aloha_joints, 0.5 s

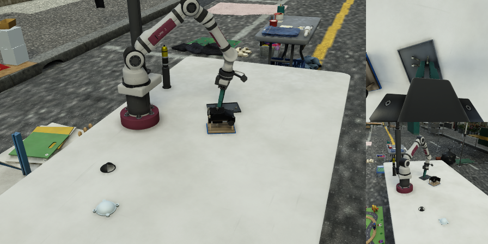R joints -38 46 101 -5 48 -168, 284 247 776, -18 -2 -98, -12 99 0, 11. Camera 815 -1242 1535, -39 79 -47, 91 42 -4
[-0.658, 0.807, 1.769, -0.079, 0.840, -2.941, 0.14]

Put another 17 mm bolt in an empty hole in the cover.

[-0.658, 0.807, 1.769, -0.080, 0.840, -2.940, 0.00]
